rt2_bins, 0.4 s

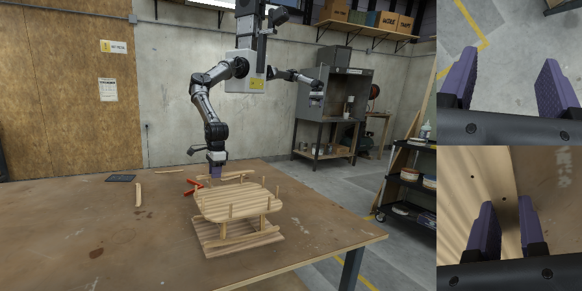R 310 -736 198, -3 1 -100, -84 54 3, 21. L 402 376 439, 13 -42 -90, -96 -27 -1, 60. Base. Camera 790 -1352 519, -59 77 -25, 79 61 3

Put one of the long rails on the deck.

0 128 128 128 128 128 128 147 128 128 128 128 128 128 93 128 128 128
